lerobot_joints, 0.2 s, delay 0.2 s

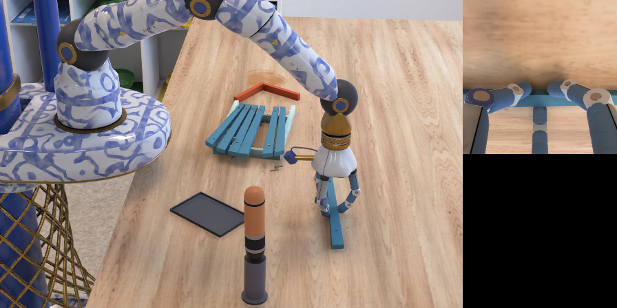R joints 25 57 20 81 -23 46 -58, 592 -119 20, 0 0 -100, 49 87 0, 25, tips 0 -20 146, 17 9 146, -18 11 147. Torso joints 521. Base. Camera 485 -1508 903, -6 87 -48, 100 7 0
{"j1.pos": 25.0, "j2.pos": 57.3, "j3.pos": 19.6, "j4.pos": 81.3, "j5.pos": -23.3, "j6.pos": 45.6, "j7.pos": -57.9, "grip.pos": 17, "thumb_x.pos": 0.0, "thumb_y.pos": -20.2, "thumb_z.pos": 146.4, "index_x.pos": 17.1, "index_y.pos": 9.1, "index_z.pos": 145.6, "middle_x.pos": -18.3, "middle_y.pos": 10.7, "middle_z.pos": 146.8, "t1.pos": 521.0, "forward.pos": 0.0, "left.pos": 0.0, "turn_left.pos": 0.0}

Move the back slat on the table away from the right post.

{"j1.pos": 24.9, "j2.pos": 57.9, "j3.pos": 19.3, "j4.pos": 81.1, "j5.pos": -23.5, "j6.pos": 45.1, "j7.pos": -57.8, "grip.pos": 7, "thumb_x.pos": 0.0, "thumb_y.pos": -17.7, "thumb_z.pos": 145.4, "index_x.pos": 14.6, "index_y.pos": 9.3, "index_z.pos": 145.0, "middle_x.pos": -12.8, "middle_y.pos": 7.0, "middle_z.pos": 144.4, "t1.pos": 521.1, "forward.pos": 0.1, "left.pos": -0.1, "turn_left.pos": 0.0}
